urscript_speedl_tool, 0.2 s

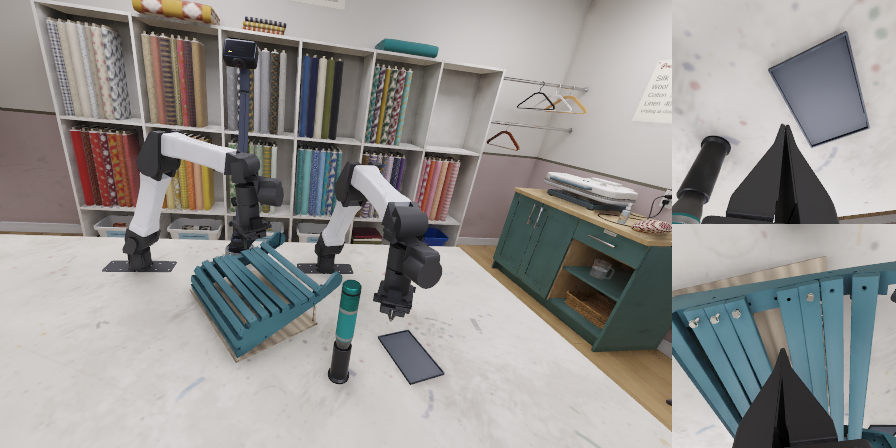R -225 423 806, 9 100 -2, 75 -6 65, 0. L 184 460 592, 1 99 -10, 96 -4 -27, 1. Camera 556, 4 37 93, 99 -11 0

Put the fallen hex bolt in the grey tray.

speedl(in_tool([0.000, 0.000, 0.000, 0.00, 0.00, 0.00]), a=5) # right
rq_move(255) # right
speedl(in_tool([0.064, 0.042, 0.181, 0.08, 0.23, 0.56]), a=5) # left
rq_move(255) # left
